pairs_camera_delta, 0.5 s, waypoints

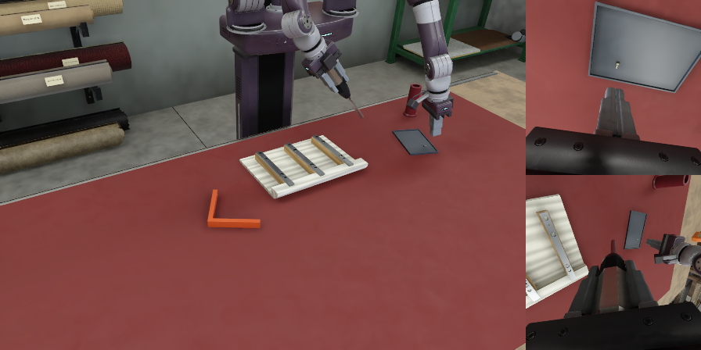R 216 -264 1315, 57 56 60, 69 -72 1, 33. L 548 -140 1459, 19 78 60, -19 -57 80, 0. Base. Camera 1543, 1 -81 -58

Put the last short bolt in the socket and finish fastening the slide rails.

R: position x=+0 y=-1 z=-1 rotation rx=+0.0 ry=+0.1 rz=-0.1 grip=-33 | L: position x=-6 y=+13 z=+7 grip=+8 | base forward=+0 left=+0 turn_left=+0.0
